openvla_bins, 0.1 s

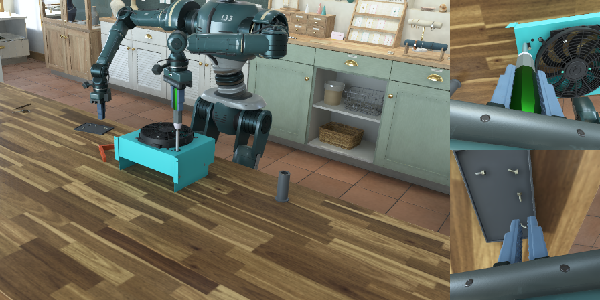R -560 -154 2173, -5 92 38, 25 -36 90, 10. L -155 -145 1568, -4 92 38, -55 -34 76, 27. Base. Camera 770, 5 -92 -38

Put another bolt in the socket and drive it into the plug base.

128 128 128 128 128 128 23 128 128 128 128 128 128 0 128 128 128
